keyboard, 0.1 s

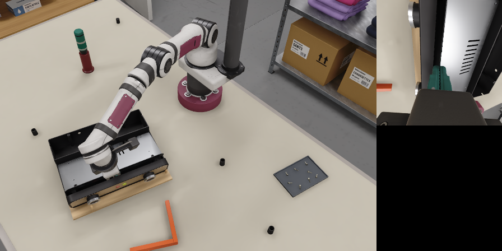R -199 867 566, 1 93 37, -42 -33 85, 0. Camera 970, 1 76 65, 100 -1 0

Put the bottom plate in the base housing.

> z15
